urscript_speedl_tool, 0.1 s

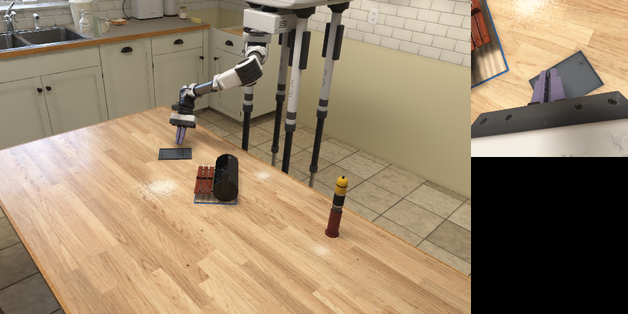R -220 818 1546, -14 77 -62, -97 1 23, 6. Base. Camera 891, 2 50 87, 100 -4 0

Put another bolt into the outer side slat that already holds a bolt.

speedl(in_tool([0.061, -0.105, 0.034, -0.32, -0.46, 0.41]), a=5)
rq_move(246)
set_base([0.000, 0.000, 0.00])
